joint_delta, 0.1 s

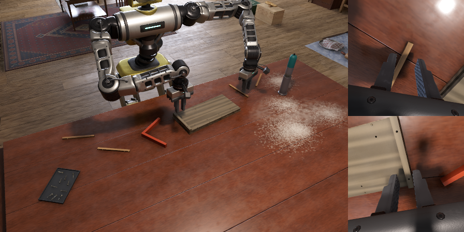R joints 64 13 -78 101 66 -100 76, 369 12 89, 0 0 -100, 12 -99 0, 22. L joints 48 89 -73 113 77 -68 49, 320 424 45, 0 2 -100, 37 -93 -2, 30. Torso joints 387. Base. Camera 1241 -427 880, -69 32 -65, 43 90 -1

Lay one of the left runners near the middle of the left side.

L490481496460514521372500 B500500500
